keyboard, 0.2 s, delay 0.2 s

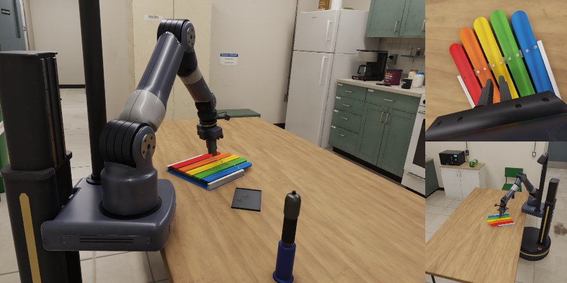R 17 445 1260, 16 97 16, 65 2 -76, 15. Base. Camera 522, 1 30 95, 100 -4 0

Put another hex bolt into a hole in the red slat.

> d14 f1 s37 k9 q17 j3 z5
